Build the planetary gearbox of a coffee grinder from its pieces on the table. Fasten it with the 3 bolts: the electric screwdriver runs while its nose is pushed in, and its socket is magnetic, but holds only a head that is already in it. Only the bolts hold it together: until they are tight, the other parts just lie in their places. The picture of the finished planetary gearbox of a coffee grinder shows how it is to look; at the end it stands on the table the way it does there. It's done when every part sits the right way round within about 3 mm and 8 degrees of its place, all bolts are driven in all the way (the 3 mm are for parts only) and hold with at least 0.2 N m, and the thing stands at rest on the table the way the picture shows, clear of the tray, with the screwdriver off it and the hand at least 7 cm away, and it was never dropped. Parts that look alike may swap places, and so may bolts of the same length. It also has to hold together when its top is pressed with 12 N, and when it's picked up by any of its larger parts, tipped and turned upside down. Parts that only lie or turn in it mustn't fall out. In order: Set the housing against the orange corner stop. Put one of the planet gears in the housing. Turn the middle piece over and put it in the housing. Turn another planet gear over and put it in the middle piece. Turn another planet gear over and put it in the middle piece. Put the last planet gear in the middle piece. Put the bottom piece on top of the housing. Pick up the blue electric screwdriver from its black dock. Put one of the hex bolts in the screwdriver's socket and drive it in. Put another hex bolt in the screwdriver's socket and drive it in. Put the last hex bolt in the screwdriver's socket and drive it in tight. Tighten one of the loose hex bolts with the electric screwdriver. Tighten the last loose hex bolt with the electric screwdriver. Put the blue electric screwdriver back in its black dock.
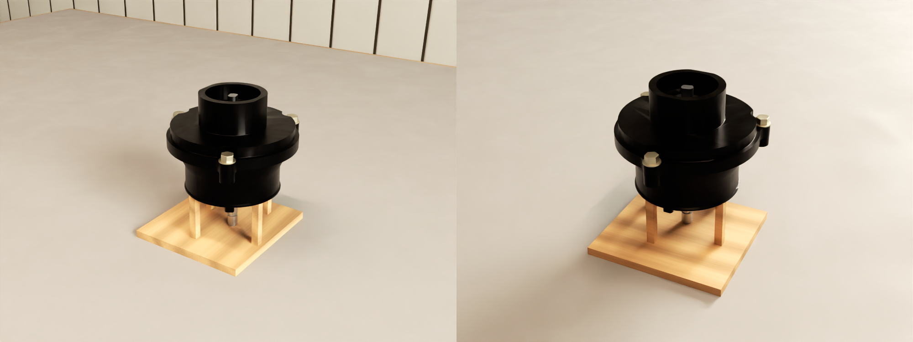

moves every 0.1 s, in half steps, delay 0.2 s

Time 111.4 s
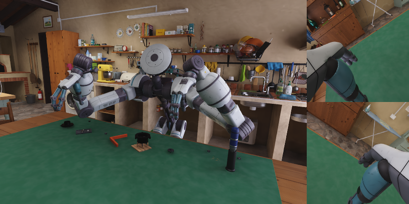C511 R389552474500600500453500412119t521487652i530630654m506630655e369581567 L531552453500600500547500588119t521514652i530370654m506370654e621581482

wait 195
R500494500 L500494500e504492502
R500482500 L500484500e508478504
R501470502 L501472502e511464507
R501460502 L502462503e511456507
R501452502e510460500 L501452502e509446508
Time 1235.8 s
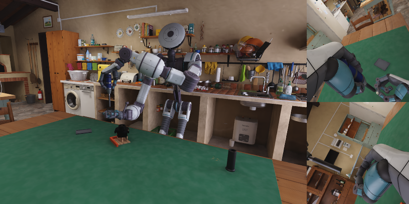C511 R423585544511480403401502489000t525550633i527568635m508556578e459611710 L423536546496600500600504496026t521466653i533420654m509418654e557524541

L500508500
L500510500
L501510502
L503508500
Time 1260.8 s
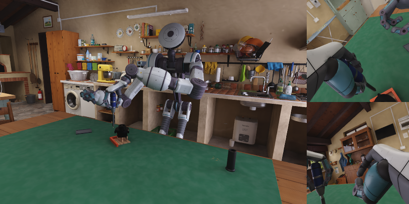C511 R392564547561542433461442428000t524546634i527571636m508554593e422590695 L434564525497600499585503552026t522466653i534421654m509419654e571535541

R486500495519492528500
R484498495519494528500
R486498495519494528500 Lt502472491
R486494495520494530500
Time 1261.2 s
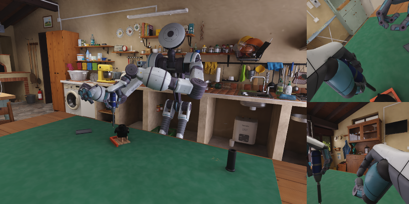C511 R388565547555562444478446419000t524546634i527571636m508554593e411580694 L434564525497600499585503552026t521466653i534421654m509419654e571535541

R486494495522496528500
R486490495524498527500
R490490497524500527500
R492486499524500527500
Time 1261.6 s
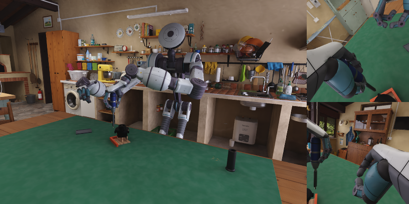C511 R385565546544578455490454412000t524546634i527571636m508554593e403570691 L434564525497600499585503552026t521466653i534421654m509419654e571535541

R492484499524502524500
R493478501524504524500
R495476504524504524500
R496472505526506523500
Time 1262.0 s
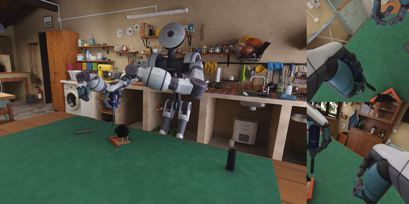C511 R382564546528591470498469405000t524546634i527571636m508554593e396560688 L434564525497600499585503552026t521466653i534421654m509419654e571535541

R496468508524508522500
R496468508523508520500
R498472507519506515500
R501480504514504512500e489470483
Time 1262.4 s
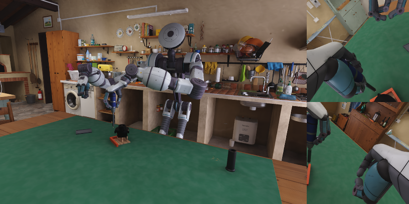C511 R380558548509599489497489401000t524546634i527571636m508554593e392550683 L434564525497600499585503552026t521466653i534421654m509419654e571535541

R502488503509502508500
hold
hold
hold
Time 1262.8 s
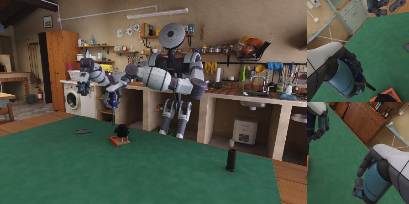C511 R379554550500600499494499400000t524546634i527571636m508554593e389544679 L434564525497600499585503552026t521466653i534421654m509419654e571536541

R500500500
hold
hold
hold
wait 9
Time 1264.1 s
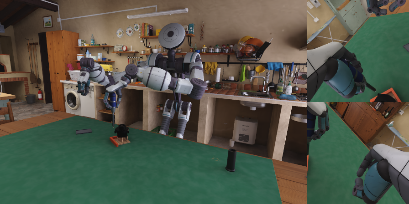C511 R379553550499600500494500400000t524546634i527571636m508554593e389544679 L434564525497600499585503552026t521466653i534421654m509419654e571536541

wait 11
Li497510497
hold
hold
hold
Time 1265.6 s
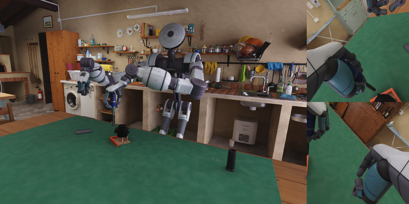C511 R379553550499600500494500400000t524546634i527571636m508554593e389544679 L434564525497600499585503552026t521466653i534421654m509419654e571536541

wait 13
Lt501472491
hold
hold
hold
hold
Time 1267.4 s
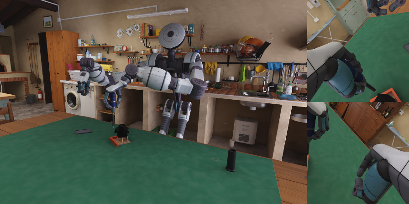C511 R379553550499600500494500400000t524546634i527571636m508554593e389544679 L434564525497600499585503552026t521466653i533420654m509419654e571536541

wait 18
Li499510498
hold
hold
Li498510497
hold
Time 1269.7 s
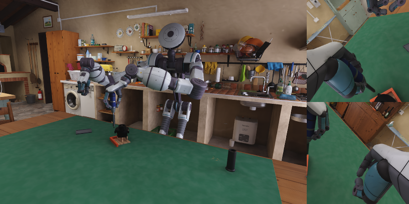C511 R379553550499600500494500400000t524546634i527571636m508554593e389544679 L434564525497600499585503552026t521466653i534421654m509419654e571536541

hold
hold
hold
hold
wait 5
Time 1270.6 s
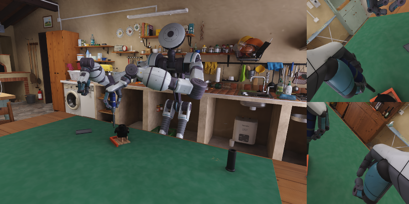C511 R379553550499600500494500400000t524546634i527571636m508554593e389544679 L434564525497600499585503552026t521466653i534421654m509418654e571536541

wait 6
L501500502
L502506503
L504508505e504500499
L504508505t502472491
L502506506
L502510506
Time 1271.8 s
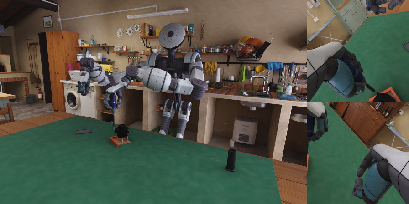C511 R379554550499600500494500400000t524546634i527571636m508554593e389544679 L435565525497600499585503552026t521466653i534421654m509418654e571536541

L502508506
L501506504
L502506503
L502506503
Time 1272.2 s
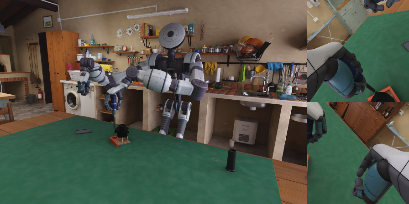C511 R379553550499600500494500400000t524546634i527571636m508554593e389544679 L435568526497600499585503552026t521466653i534421654m509418654e572537541

L501504502
L500502500
L500502500
hold
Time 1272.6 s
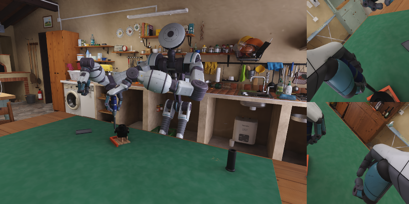C511 R379553550499600500494500400000t524546634i527571636m508554593e389544679 L435569527497600499585503552026t521466653i534421654m509418654e573538542

L500500500
L500498500
hold
hold
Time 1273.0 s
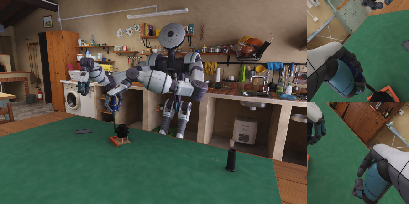C511 R379553550499600500494500400000t524546634i527571636m508554593e389544679 L435570527497600499585503552026t521466653i534421654m509418654e573539542

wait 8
Lt503472491
L501500502
hold
L500502500
Lt502472491
L500498500
Li498511497
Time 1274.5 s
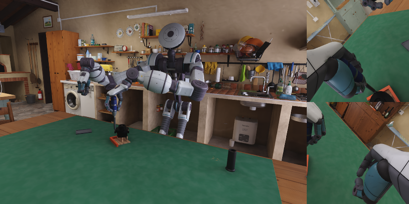C511 R379553550499600500494500400000t524546634i527571636m508554593e389544679 L435570527497600499585503552026t521466653i534421654m509419654e573539542

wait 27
Lm499515494
hold
hold
hold
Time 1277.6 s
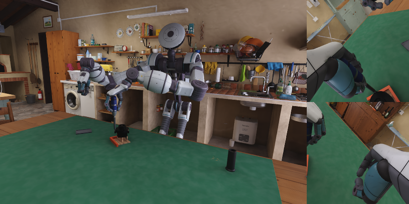C511 R379553550499600500494500400000t524546634i527571636m508554593e389544679 L435570527497600499585503552026t521466653i534421655m509419654e573539542

hold
Li498511496
L500494500
L502492499
hold
L502494499i498511497
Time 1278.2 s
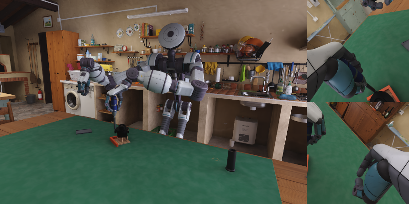C511 R379553550499600500494500400000t524546634i527571636m508554593e389544679 L435569527497600499585503552026t521466653i534421654m508419654e573539542

hold
hold
L500500500
L500502500
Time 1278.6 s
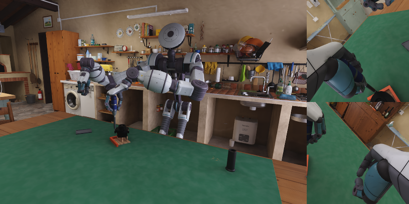C511 R379553550499600500494500400000t524546634i527571636m508554593e389544679 L435569526497600499585503552026t521466653i533420654m508419654e573538542

hold
L500500500
hold
L501500502
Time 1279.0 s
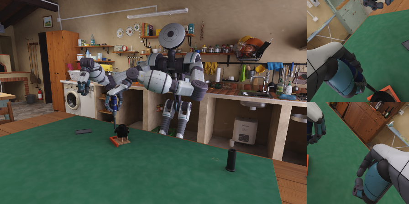C511 R379553550499600500494500400000t524546634i527571636m508554593e389544679 L435569526497600499585503552026t521466653i533420654m508419654e573539542

L501500502
L501502502t501472491
hold
L500498500
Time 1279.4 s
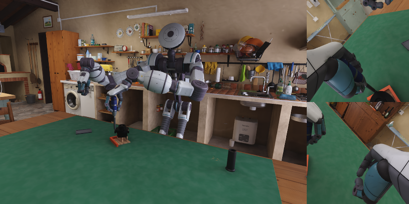C511 R379553550499600500494500400000t524546634i527571636m508554593e389544679 L435570526497600499585503552026t521466653i533420654m508419654e573539542

hold
hold
hold
Lm500515494
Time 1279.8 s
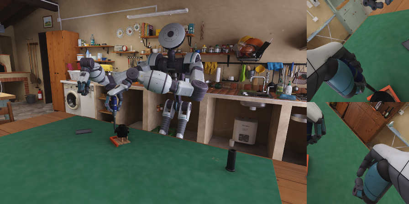C511 R379554550499600500494500400000t524546634i527571636m508554593e389544679 L435570526497600499585503552026t521466653i533420654m508418654e573539542

hold
hold
Lt502472491
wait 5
L500500500
hold
L500502500
hold
L500498500
hold
L500498500
hold
hold
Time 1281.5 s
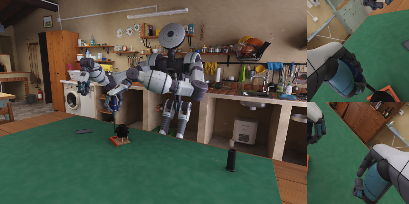C511 R379554550499600500494500400000t524546634i527571636m508554593e389544679 L435570526497600499585503552026t521466653i533420654m509418654e573539542

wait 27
L500496500
L500494500
hold
L498496504
L498498504
L498500504
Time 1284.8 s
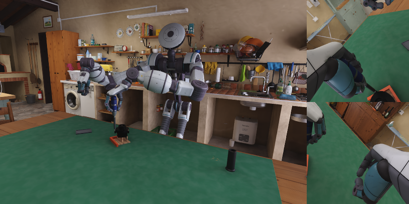C511 R379553550499600500494500400000t524546634i527571636m508554593e389544679 L435569526497600499585503552026t521466653i533420654m509418654e573539542

hold
L500500500
L500500500
hold
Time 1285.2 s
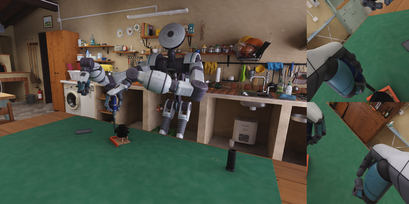C511 R379553550499600500494500400000t524546634i527571636m508554593e389544679 L435570527497600499585503552026t521466653i533420654m509418654e572539542

L500502500
L500498500
hold
hold
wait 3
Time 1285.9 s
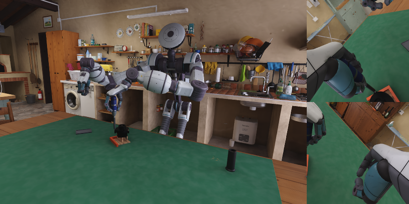C511 R379553550499600500494500400000t524546634i527571636m508554593e389544679 L435570527497600499585503552026t521466653i533420654m509418654e572539542

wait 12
Lt503472491
hold
hold
Lt502472491m500514494
hold
hold
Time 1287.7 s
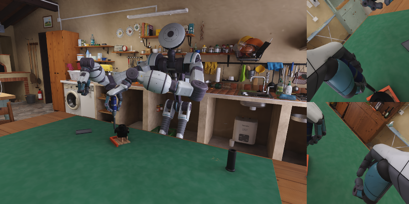C511 R379553550499600500494500400000t524546634i527571636m508554593e389544679 L435570527497600499585503552026t521466653i533420654m509419654e572539542

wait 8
L500496500
L500494500
L500492500
L500494497
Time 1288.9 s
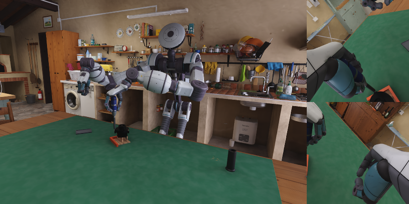C511 R379553550499600500494500400000t524546634i527571636m508554593e389544679 L435570527497600499585503552026t521466653i533420654m509418654e572539542

hold
L502500499
hold
L500500500
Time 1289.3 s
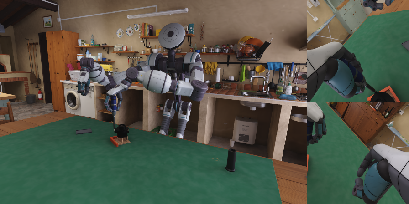C511 R379553550499600500494500400000t524546634i527571636m508554593e389544679 L435569526497600499585503552026t521466653i533420654m509418654e572539542

hold
L500500503
L501500502
L500500500
L500502500
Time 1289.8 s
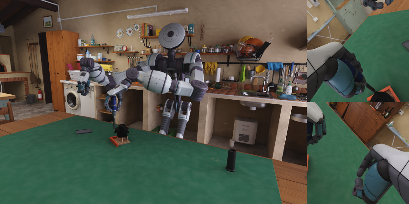C511 R379553550499600500494500400000t524546634i527571636m508554593e389544679 L435570526497600499585503552026t521466653i533420654m509418654e572539542

hold
L500498500
hold
hold
hold
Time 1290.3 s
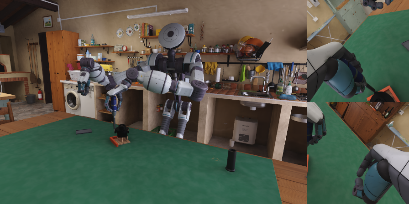C511 R379553550499600500494500400000t524546634i527571636m508554593e389544679 L435570526497600499585503552026t521466653i533420654m509418654e572539542

hold
hold
hold
hold
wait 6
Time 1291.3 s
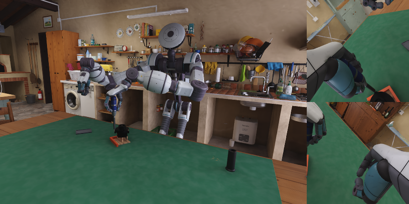C511 R379553550499600500494500400000t524546634i527571636m508554593e389544679 L435570526497600499585503552026t521466653i533420654m509418654e572539542

hold
hold
hold
Li498512496
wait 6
Lm500514495
hold
hold
hold
hold
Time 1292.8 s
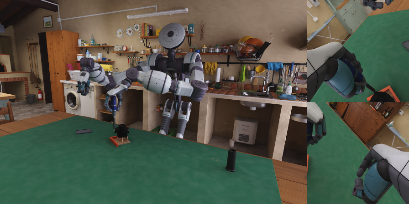C511 R379553550499600500494500400000t524546634i527571636m508554593e389544679 L435570526497600499585503552026t521466653i533421654m509418654e572539542

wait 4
L501494502
L501492502
L503492500
L504494502
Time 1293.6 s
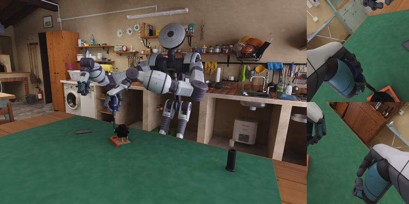C511 R379554550499600500494500400000t524546634i527571636m508554593e389544679 L435569527497600499585503552026t521466653i534421654m509418654e572539542

hold
L501498502
L500500500
L500500500
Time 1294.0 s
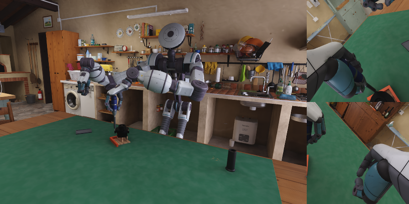C511 R379553550499600500494500400000t524546634i527571636m508554593e389544679 L436569527497600499585503552026t521466653i534421654m509418654e573539542

L500500500
L500500500
L500500500
L501500502i498511497
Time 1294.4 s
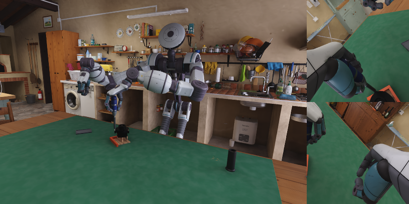C511 R379553550499600500494500400000t524546634i527571636m508554593e389544679 L435569527497600499585503552026t521466653i534421654m509418654e573539542

L501500502m499515494
L500502500
L500504500
L500498500
hold
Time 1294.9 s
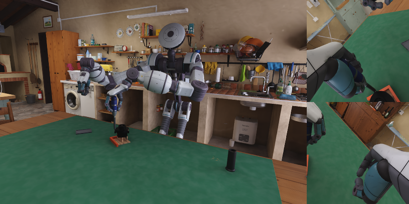C511 R379553550499600500494500400000t524546634i527571636m508554593e389544679 L435570527497600499585503552026t521466653i534420654m509418654e573539542

hold
Lt503472491
hold
hold
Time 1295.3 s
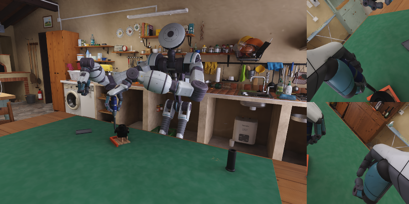C511 R379554550499600500494500400000t524546634i527571636m508554593e389544679 L435570527497600499585503552026t521466653i534420654m509418654e573539542

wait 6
L501500502
hold
L500502500
hold
